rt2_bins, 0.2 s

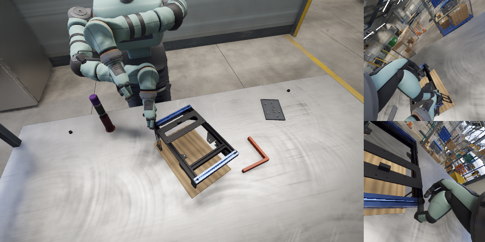R 614 26 141, 0 0 -100, 97 -26 0, 13, tips 14 21 91, 14 57 91, 6 36 61. L 634 -42 325, 7 -3 -100, -89 -46 -5, 12, tips 15 -22 91, 14 -57 92, 6 -37 62. Base. Camera 1114 65 744, -63 10 -77, 20 98 -4

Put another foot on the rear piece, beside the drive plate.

0 127 125 135 128 128 128 208 128 127 128 128 130 128 128 128 128 128 128 128 128 128 128 218 128 128 128 128 128 128 128 128 128 128 128 128
